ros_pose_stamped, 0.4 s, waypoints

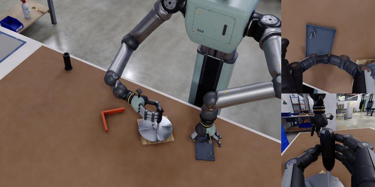R 504 -84 194, 11 99 -3, 99 -11 4, 23, tips 0 -21 145, 23 20 146, 0 19 146, -23 19 147. L 488 154 102, -1 1 -100, 51 -86 -1, 0, tips 0 9 129, 23 -84 142, 0 -5 131, -23 -93 137. Base. Camera 1499 333 1477, -61 -32 -73, -48 88 2
right_pose: {position: {x: 0.5037, y: -0.0845, z: 0.1942}, orientation: {x: -0.525, y: -0.488, z: -0.529, w: 0.454}}
right_gripper: {position: 0.0228}
right_thumb: {thumb_x: 0.0000, thumb_y: -0.0210, thumb_z: 0.1447}
right_index: {index_x: 0.0230, index_y: 0.0199, index_z: 0.1461}
right_middle: {middle_x: 0.0000, middle_y: 0.0194, middle_z: 0.1459}
right_ring: {ring_x: -0.0230, ring_y: 0.0187, ring_z: 0.1467}
left_pose: {position: {x: 0.4879, y: 0.1540, z: 0.1018}, orientation: {x: -0.964, y: -0.265, z: 0.002, w: 0.007}}
left_gripper: {position: 0.0000}
left_thumb: {thumb_x: 0.0000, thumb_y: 0.0088, thumb_z: 0.1287}
left_index: {index_x: 0.0230, index_y: -0.0838, index_z: 0.1416}
left_middle: {middle_x: 0.0000, middle_y: -0.0050, middle_z: 0.1306}
left_ring: {ring_x: -0.0230, ring_y: -0.0927, ring_z: 0.1375}
base: {forward: 0.0000, left: 0.0000, turn_left: 0.000}

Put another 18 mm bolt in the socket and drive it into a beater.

right_pose: {position: {x: 0.5028, y: -0.0846, z: 0.1896}, orientation: {x: -0.528, y: -0.488, z: -0.527, w: 0.454}}
right_gripper: {position: 0.0076}
right_thumb: {thumb_x: 0.0000, thumb_y: 0.0047, thumb_z: 0.1330}
right_index: {index_x: 0.0230, index_y: 0.0036, index_z: 0.1401}
right_middle: {middle_x: 0.0000, middle_y: 0.0055, middle_z: 0.1409}
right_ring: {ring_x: -0.0230, ring_y: 0.0037, ring_z: 0.1416}
left_pose: {position: {x: 0.5254, y: 0.1704, z: 0.1119}, orientation: {x: -0.844, y: -0.536, z: 0.002, w: 0.003}}
left_thumb: {thumb_x: 0.0000, thumb_y: 0.0070, thumb_z: 0.1270}
left_index: {index_x: 0.0230, index_y: -0.0839, index_z: 0.1416}
left_middle: {middle_x: 0.0000, middle_y: -0.0009, middle_z: 0.1282}
left_ring: {ring_x: -0.0230, ring_y: -0.0931, ring_z: 0.1373}
base: {forward: 0.0001, left: 0.0000, turn_left: 0.000}
